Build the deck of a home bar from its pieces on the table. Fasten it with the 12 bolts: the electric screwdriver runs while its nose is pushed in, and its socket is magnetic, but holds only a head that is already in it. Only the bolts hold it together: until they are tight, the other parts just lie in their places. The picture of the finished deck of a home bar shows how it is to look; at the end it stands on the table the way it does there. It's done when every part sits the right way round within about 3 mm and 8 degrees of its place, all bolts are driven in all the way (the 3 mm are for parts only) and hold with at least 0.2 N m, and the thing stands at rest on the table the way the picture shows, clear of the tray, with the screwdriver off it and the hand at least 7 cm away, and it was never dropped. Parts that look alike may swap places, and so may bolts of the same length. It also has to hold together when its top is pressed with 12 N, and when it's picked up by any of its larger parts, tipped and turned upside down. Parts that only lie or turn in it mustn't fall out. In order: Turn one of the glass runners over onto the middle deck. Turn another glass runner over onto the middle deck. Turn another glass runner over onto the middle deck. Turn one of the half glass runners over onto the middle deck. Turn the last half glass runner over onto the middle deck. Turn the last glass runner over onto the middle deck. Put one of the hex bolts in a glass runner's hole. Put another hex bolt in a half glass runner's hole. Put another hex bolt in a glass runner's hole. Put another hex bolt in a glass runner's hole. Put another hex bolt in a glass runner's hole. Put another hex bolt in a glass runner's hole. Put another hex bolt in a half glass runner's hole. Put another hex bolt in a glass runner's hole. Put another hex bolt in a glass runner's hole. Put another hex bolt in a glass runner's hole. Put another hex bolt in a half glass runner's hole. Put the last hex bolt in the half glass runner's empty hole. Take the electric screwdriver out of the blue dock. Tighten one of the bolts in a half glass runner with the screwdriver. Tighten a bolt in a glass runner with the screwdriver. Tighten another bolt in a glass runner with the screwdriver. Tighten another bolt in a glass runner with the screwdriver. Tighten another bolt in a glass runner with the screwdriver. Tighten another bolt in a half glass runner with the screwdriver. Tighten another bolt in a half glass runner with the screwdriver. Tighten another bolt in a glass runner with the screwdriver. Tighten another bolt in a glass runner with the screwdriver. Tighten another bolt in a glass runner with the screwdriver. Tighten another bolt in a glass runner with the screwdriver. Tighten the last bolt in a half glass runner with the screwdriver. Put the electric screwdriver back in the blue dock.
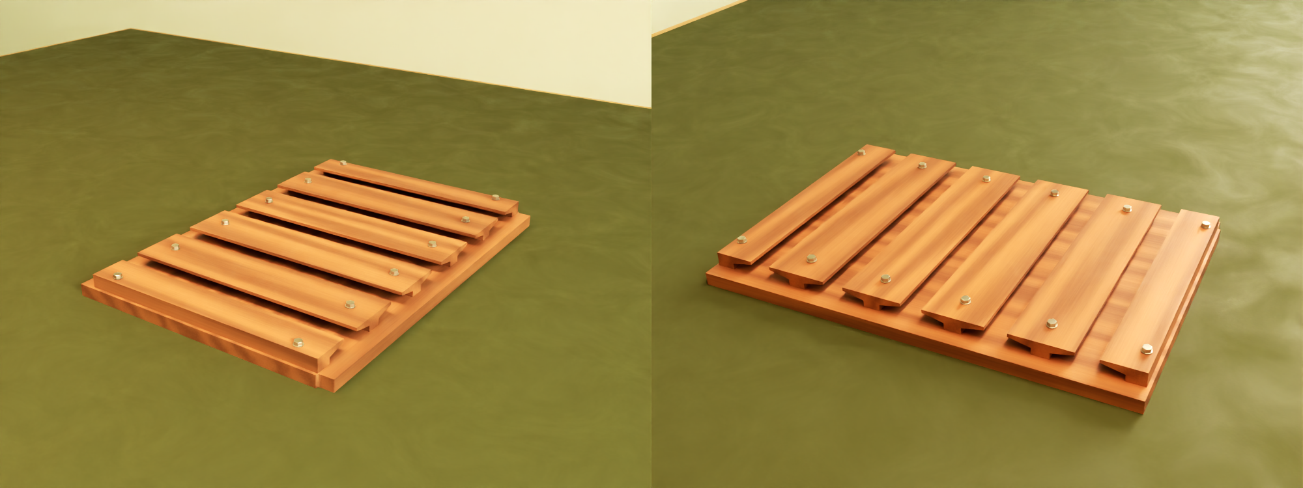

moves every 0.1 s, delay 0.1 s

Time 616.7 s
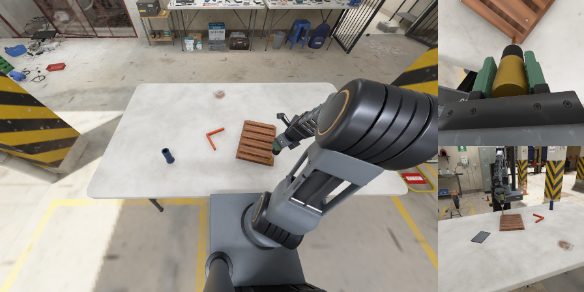C557 R570647341487597521586501550038e550539277

R500500500
R502498502499500501500
R512499508496500506500
R522502513493500512500
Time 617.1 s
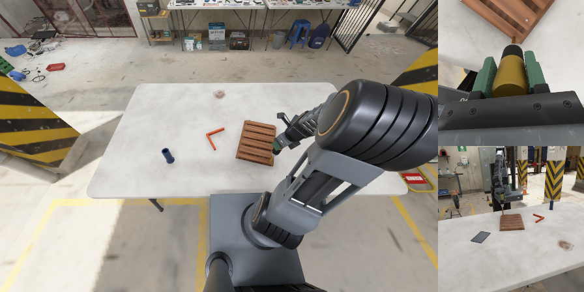C557 R570647342487597520586501550038e550539277

R527504516491500515500
R527505516491501515500
R527507515492501515500
R525506513493500513500
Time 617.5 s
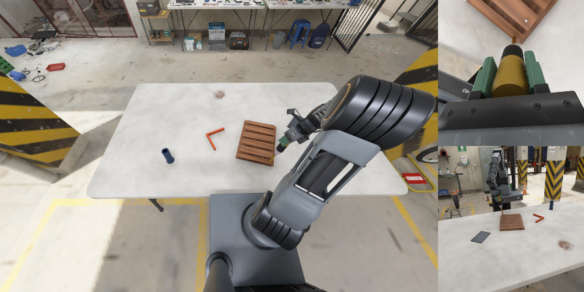C557 R579648347466594507583527548038e561546290

R516501508496500508500
R506496502499500503500
R502493496
R504495494
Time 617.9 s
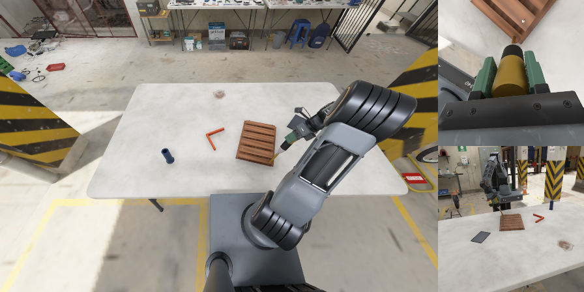C557 R586649351454589501579541546038e569553296

hold
R501498498
hold
hold
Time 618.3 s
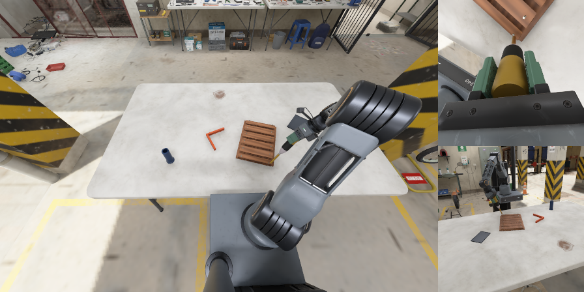C557 R587648349454589501579541546038e569552295

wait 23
R500499500
hold
hold
hold
hold
hold
hold
hold
hold
hold
hold
R499497500500500499500
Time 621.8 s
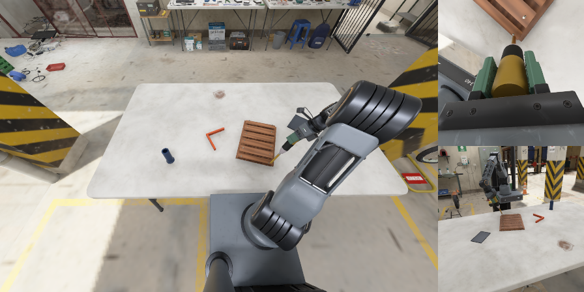C557 R587648349454589501579541546038e569552295

R495488501502500496500
R490479503505500491500
R484478505507500487500
R481485506509500485500
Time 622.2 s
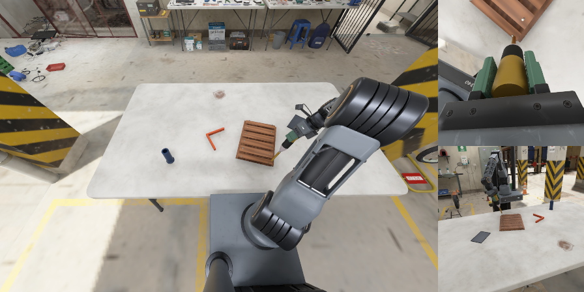C557 R585643350462592505582531547038e565549292

R480492507509500484500
R481497506509500485500
R485503504507500489500
R491507501504500493500
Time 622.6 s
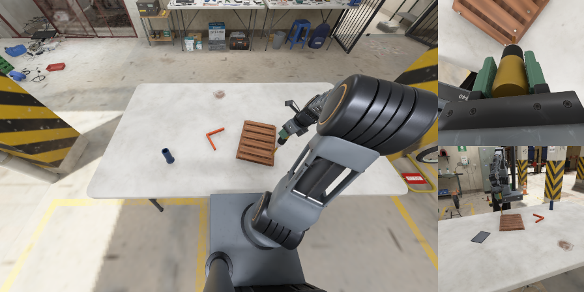C557 R577641353484597518586505550038e554542284

R497505500
hold
R500499500500500500500
hold
hold
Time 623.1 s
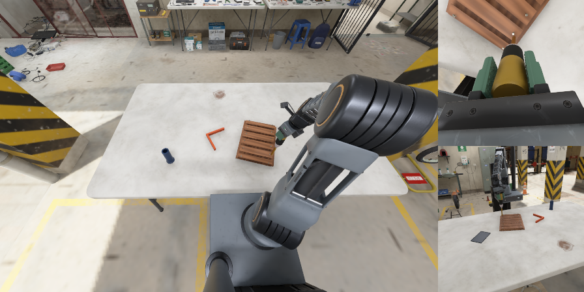C557 R575643353488597520587501550038e552542283

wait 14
R500499501
R499499502
R498500504
R497500504
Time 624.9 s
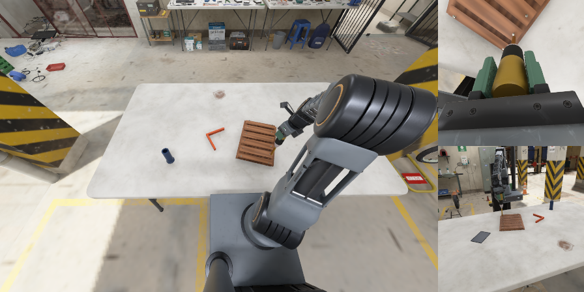C557 R575643354487597520587501550038e552542283

R497500504
R498500503
hold
hold
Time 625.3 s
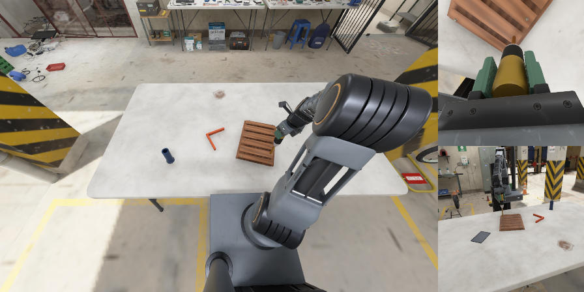C557 R574644355488597520586501550038e553542285

R500499500
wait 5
R499499499
hold
hold
hold
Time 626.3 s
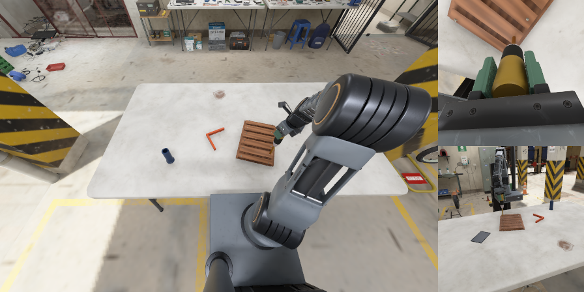C557 R573644355488597520586501550038e552542285

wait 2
R501499500
R501501500
R501502500
R500501500
R500500501
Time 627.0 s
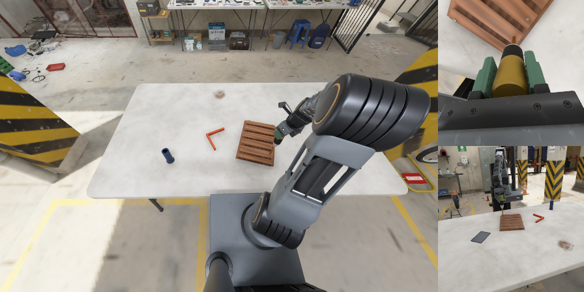C557 R574644355487597520586501550038e553542285

R500500502501500499500
hold
R500501501
R500502500
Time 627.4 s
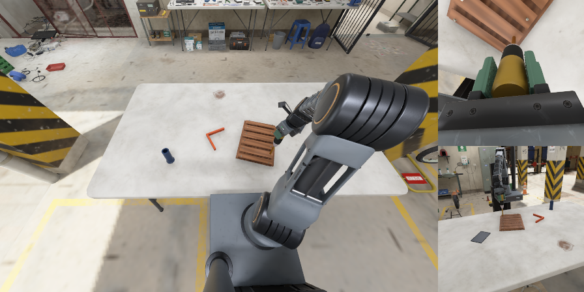C557 R574644356488597520587501550038e553543286

R500503500
hold
hold
R500502501
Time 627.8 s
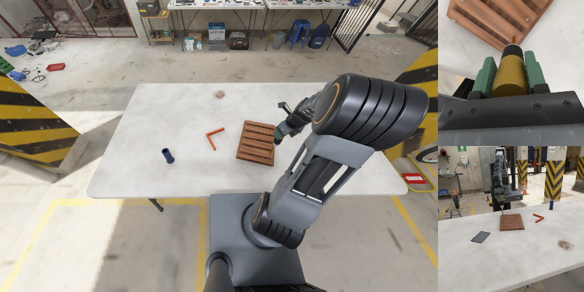C557 R574645356488597520587501550038e553543286

hold
hold
hold
hold
